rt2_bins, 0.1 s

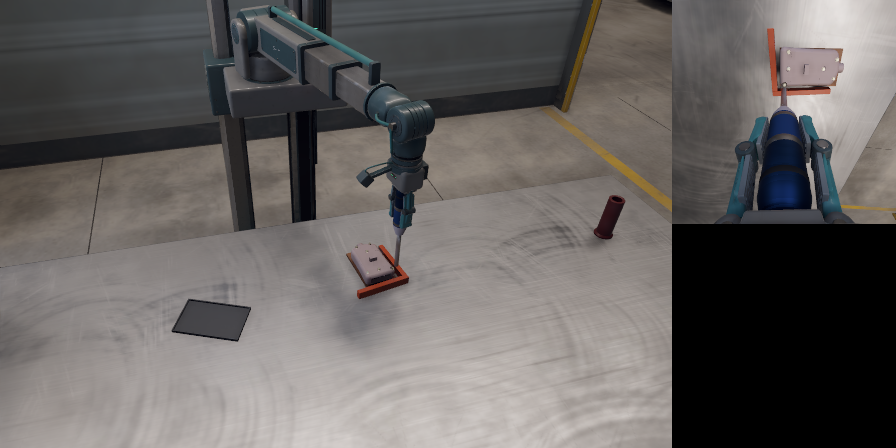R 719 175 194, -1 1 -100, -99 -17 1, 33. Base. Camera 1572 -205 888, -76 21 -62, 26 97 1

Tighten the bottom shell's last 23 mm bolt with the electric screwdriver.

0 128 128 128 128 128 128 254 128 128 128
